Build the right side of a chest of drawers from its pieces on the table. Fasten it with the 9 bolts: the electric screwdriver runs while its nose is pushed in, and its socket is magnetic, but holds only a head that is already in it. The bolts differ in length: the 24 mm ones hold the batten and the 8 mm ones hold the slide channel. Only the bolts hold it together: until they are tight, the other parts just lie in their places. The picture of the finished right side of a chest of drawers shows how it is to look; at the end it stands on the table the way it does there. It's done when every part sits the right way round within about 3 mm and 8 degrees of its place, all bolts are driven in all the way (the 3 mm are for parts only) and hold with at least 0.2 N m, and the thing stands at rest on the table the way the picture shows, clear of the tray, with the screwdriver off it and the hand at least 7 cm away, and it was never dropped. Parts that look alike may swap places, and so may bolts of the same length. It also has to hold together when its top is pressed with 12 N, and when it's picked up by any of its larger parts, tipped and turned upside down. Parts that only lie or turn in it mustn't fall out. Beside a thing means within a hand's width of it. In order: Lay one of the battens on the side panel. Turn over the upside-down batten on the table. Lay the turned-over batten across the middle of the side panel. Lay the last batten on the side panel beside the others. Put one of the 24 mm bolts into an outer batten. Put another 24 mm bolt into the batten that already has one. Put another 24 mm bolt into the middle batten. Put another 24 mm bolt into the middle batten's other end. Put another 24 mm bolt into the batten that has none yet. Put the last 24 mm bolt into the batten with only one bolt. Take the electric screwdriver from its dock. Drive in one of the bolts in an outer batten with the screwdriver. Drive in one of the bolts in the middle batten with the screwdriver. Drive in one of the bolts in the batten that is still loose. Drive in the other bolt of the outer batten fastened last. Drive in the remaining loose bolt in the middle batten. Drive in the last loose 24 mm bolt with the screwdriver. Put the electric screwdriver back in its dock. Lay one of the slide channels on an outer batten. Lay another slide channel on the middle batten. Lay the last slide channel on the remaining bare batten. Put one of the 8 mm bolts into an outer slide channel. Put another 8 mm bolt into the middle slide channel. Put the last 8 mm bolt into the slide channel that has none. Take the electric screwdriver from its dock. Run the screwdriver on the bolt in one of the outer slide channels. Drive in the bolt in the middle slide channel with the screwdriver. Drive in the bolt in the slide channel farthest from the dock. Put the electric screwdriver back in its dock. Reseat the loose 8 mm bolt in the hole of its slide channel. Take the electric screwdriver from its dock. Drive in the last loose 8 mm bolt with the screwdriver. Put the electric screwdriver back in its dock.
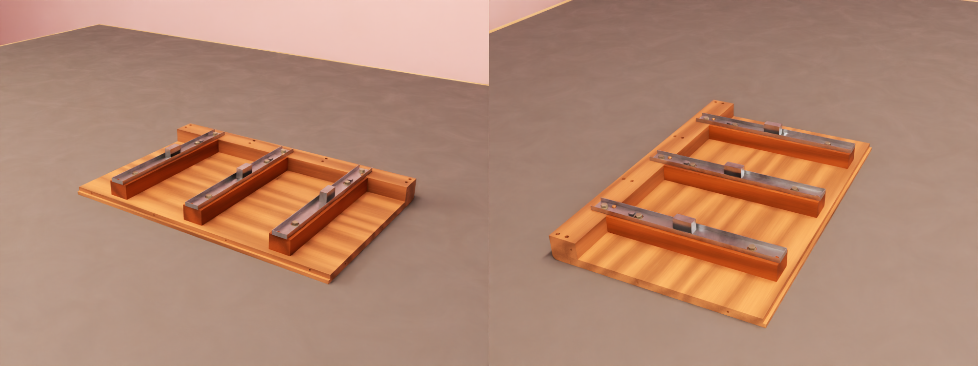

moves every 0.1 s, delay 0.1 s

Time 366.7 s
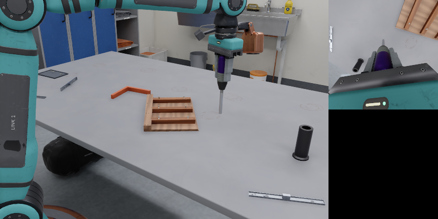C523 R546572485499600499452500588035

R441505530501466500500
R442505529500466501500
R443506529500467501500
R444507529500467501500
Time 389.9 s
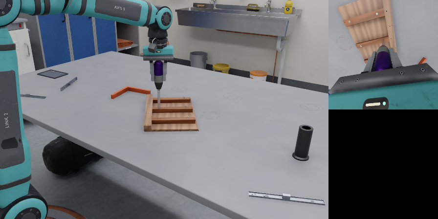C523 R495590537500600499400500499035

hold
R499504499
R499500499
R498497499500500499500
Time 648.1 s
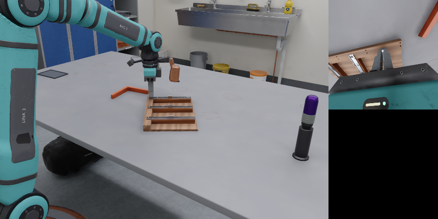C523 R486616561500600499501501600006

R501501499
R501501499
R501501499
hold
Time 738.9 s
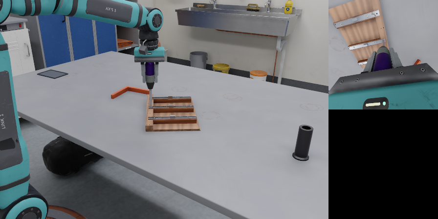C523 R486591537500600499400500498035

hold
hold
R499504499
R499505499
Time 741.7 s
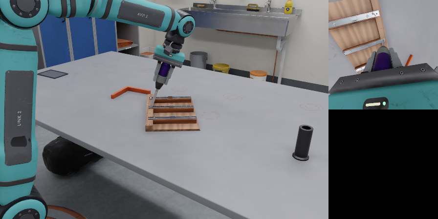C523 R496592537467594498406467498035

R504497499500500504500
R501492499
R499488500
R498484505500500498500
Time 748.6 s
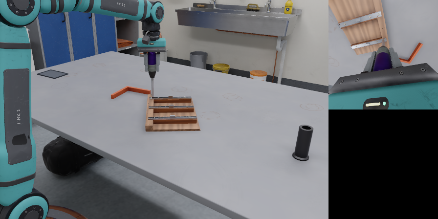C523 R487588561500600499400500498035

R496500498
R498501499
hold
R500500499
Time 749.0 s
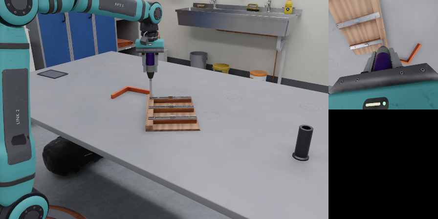C523 R486588561500600499400500498035

R500500499
R499500499
R499500499
R499500499
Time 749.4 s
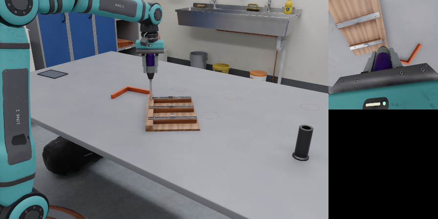C523 R486589561500600499400500498035

hold
R500498499
hold
hold
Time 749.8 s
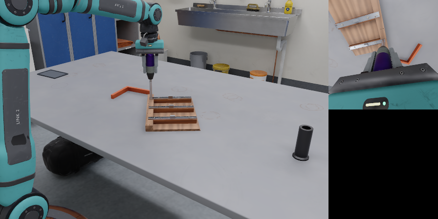C523 R486589561500600499400500498035

hold
hold
hold
hold
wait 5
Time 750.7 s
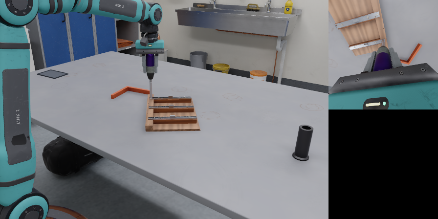C523 R486589561500600499400500498035

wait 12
R499498499
R498498499499500499500
hold
R498499500
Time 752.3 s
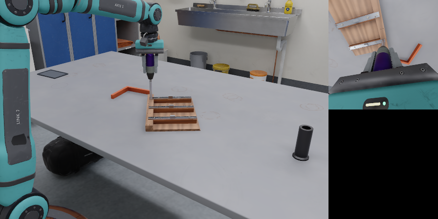C523 R486589561500600499400500498035

R498499500
hold
R499499500
R500499501
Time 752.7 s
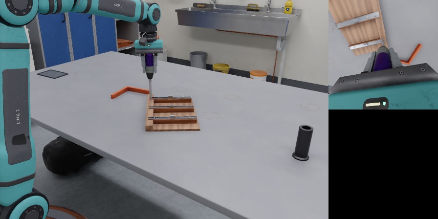C523 R485589562501600498400501498035

hold
hold
hold
R499499499
hold
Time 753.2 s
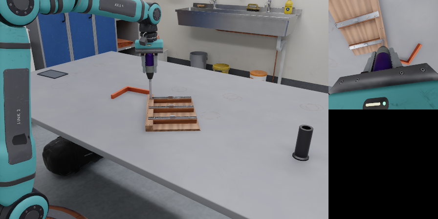C523 R485589562500600498400500498035

hold
R498498499501500499500
R496498498501500497500
R493498497501500494500
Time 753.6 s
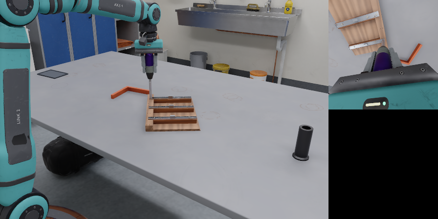C523 R485589562501600498400501498035

R490498498501500490500
R487499498501500487500
R485500499501499486500
R485500499501499486500
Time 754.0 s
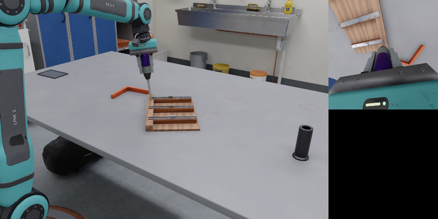C523 R482589562511599499401511498035

R488500499500500488500
R491499499500500491500
hold
hold
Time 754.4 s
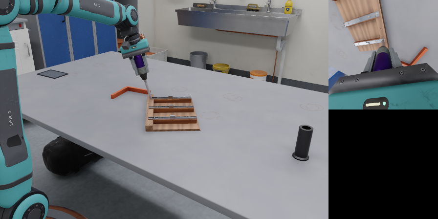C523 R478590562526596499404526498035

hold
hold
hold
hold
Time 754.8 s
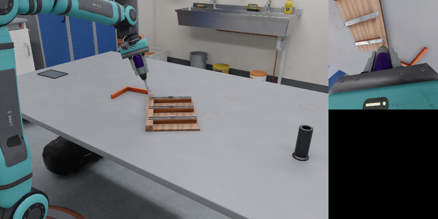C523 R478590562528596499404528498035

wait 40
R498499499501500498500
R495500499501500495500
R492502499501500492500
R489503499501500489500
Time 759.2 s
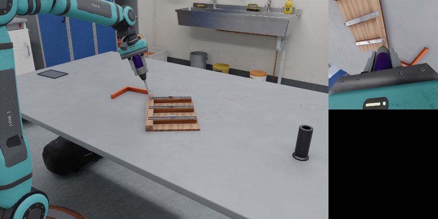C523 R477590562530596499405530498035

R487504499500500486500
R486505499501500485500
R487505499501500485500
R488505498501500487500
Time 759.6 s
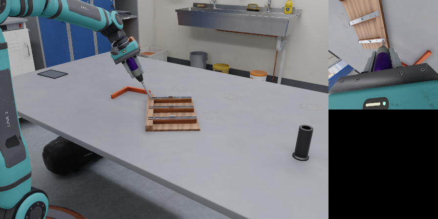C523 R472592562546589499411546498035

R490504498500500490500
R493502499500500492500
R495501499
hold
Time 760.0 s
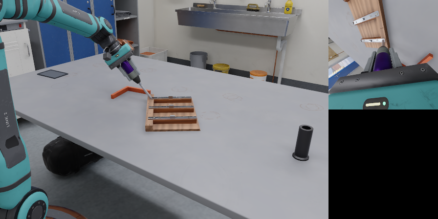C523 R469594562557582500418557498035

hold
hold
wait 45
R500498498
R500499498
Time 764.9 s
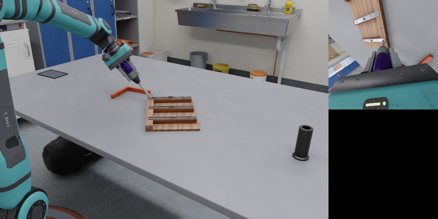C523 R469595562558582500418558498035

hold
hold
R500499499
R502498499500500503500
R505495499500500507500
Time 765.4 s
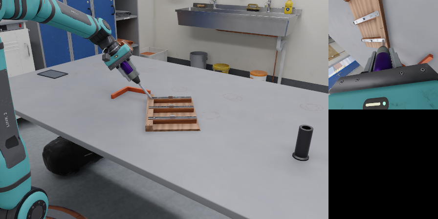C523 R469595562558582500418558498035

R510493499500500512500
R513492499500500515500
R515492498500500517500
R517492498499500518500
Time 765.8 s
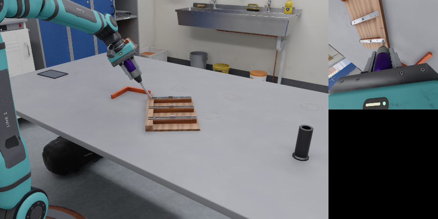C523 R472593562548588500412548498035

R518492498499500518500
R518494499499500519500
R519495500499500518500
R519496500499500518500
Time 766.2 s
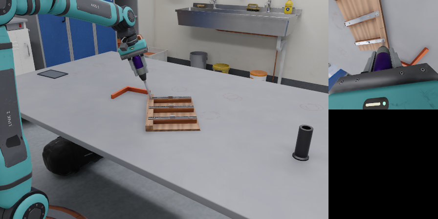C523 R478590562527596500404527498035

R518497500499500517500
R516498499500500515500
R512499499500500511500
R507500499500500507500
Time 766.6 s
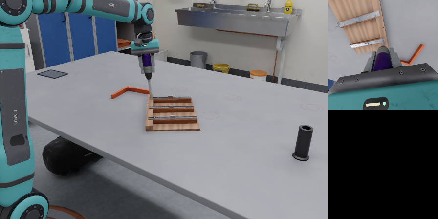C523 R483589562509600499400509498035

R503500499
R501500499500500501500
hold
hold
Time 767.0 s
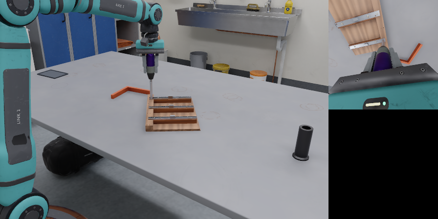C523 R486589562500600499400500498035

hold
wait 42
R499501499
R499503499
R499504499
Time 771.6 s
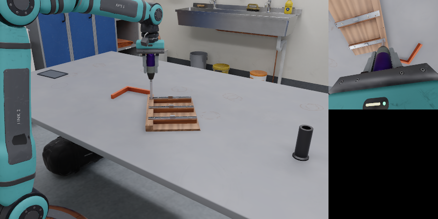C523 R486589562500600499400500498035

R499504499
R499504499
R499504499
R499504499
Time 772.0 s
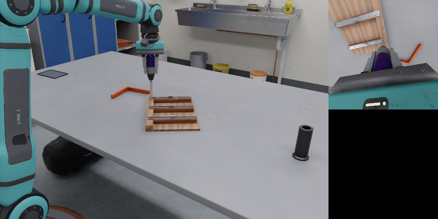C523 R486590562500600499400500497035

R499504499
hold
R499504499
hold
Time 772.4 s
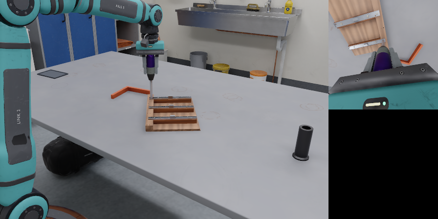C523 R486590562500600499400500497035

R499504499
R499505499
hold
hold
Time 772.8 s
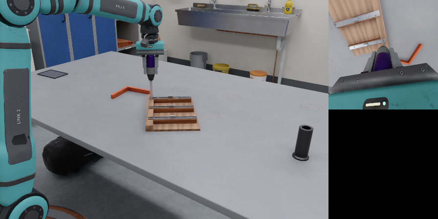C523 R486591562500600499400500497035

hold
hold
hold
hold
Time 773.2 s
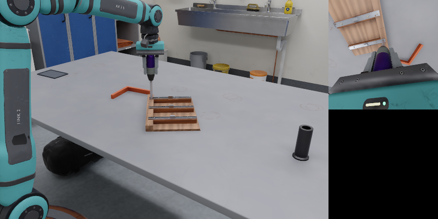C523 R486591562500600499400500497035

hold
hold
hold
R499504499
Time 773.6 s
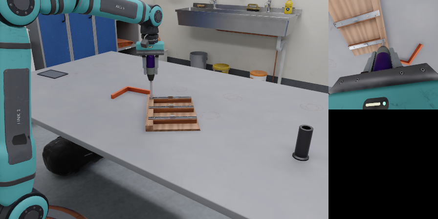C523 R486591562500600499400500497035

hold
R499504499
hold
R499504499
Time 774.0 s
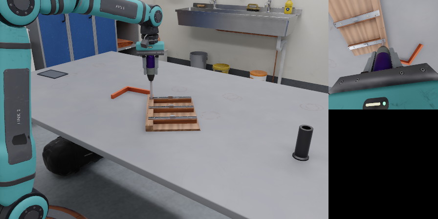C523 R486591562500600499400500497035

hold
hold
R499505499500501500500
hold
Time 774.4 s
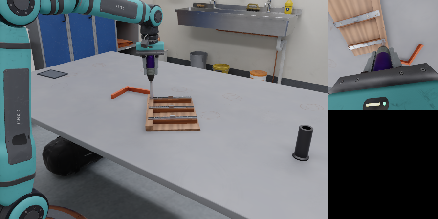C523 R486591562500600499400500498035

R499504499
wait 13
R500503499
R500500499
R502498499500500501500
R505498499500500504500
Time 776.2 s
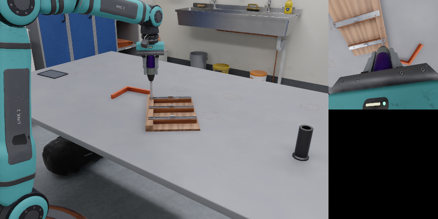C523 R486591562499600499400499498035

R509499499500500507500
R513500499500500510500
R515501499500501511500
R515502499500501512500
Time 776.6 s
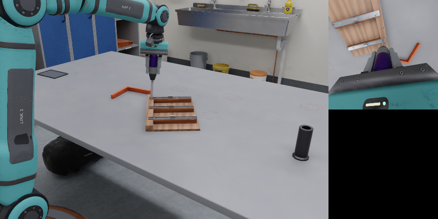C523 R489590562490600499401490497035

R515502500500500512500
R515503500499500512500
R514503499500500511500
R512503499500500510500
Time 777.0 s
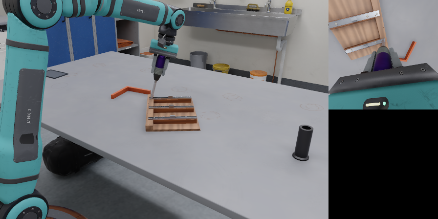C523 R494591562473596498404473498035

R510502499500500508500
R506499499500500505500
R503496499
R500492499
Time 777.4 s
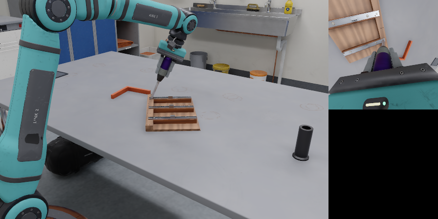C523 R497592562461592498408461498035

R500486497500500499500
R503481495
R510479488500500499500
R520482479500500498500
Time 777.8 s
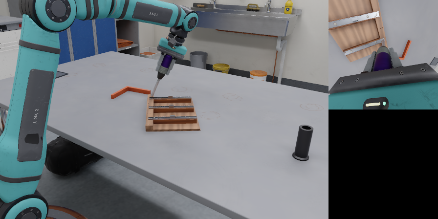C523 R498590562461592498408461498035

R530486469500500497500
R538489463500500496500
R542489460500500496500
R543488458500500495500
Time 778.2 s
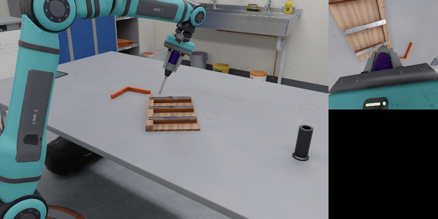C523 R507584553464593498407464498035

R542487457500500495500
R542487456500500495500
R541487457499500495500
R541487458499500495500
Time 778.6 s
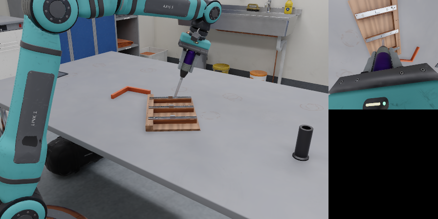C523 R522580538469595499405469498035

R540487459499500495500
R540487458500500495500
R541488458500500495500
R541489457500500495500
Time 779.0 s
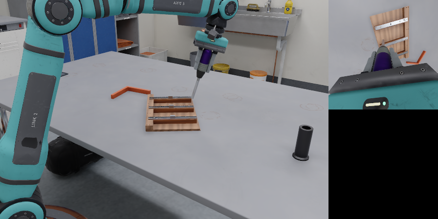C523 R536576524474597498403474498035

R541488457500500495500
R541487456500499495500
R541486458500499495500
R542487459499500495500
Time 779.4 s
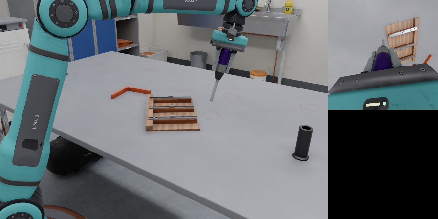C523 R548573511479598499402479498035

R542487460499500495500
R541487460499500495500
R541488459500500495500
R540487458500500495500
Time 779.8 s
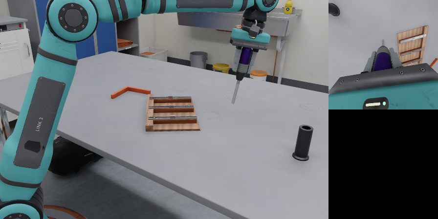C523 R565569495485599499401485498035

R541488457500500495500
R541489458500500495500
R541489459500500495500
R541489458499500495500
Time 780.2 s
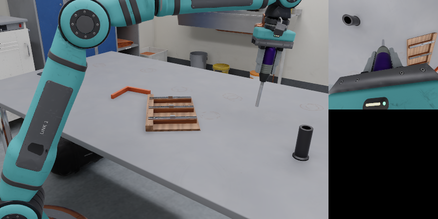C523 R578566481489599499401489498035

R541487458499500495500
R541488459499500495500
R538488461500500495500
R533491467500500496500
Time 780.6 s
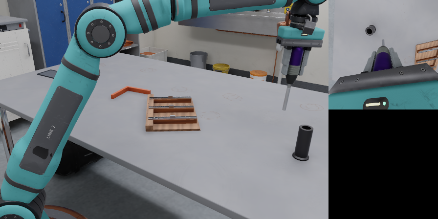C523 R592562467495600499400495498035

R524495475500500497500
R514502486
R506507494
R501507499
